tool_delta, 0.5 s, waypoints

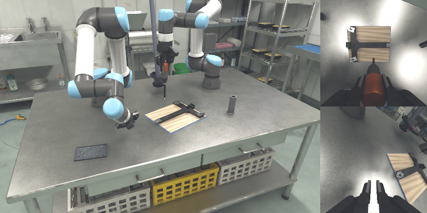R -150 617 968, 13 69 72, 84 -46 29, 12. L 28 404 1203, 0 100 0, -78 0 -62, 35. Camera 700, 0 48 88, 100 0 0

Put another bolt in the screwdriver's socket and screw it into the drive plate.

R483425457536473441499 L485395500500500526465
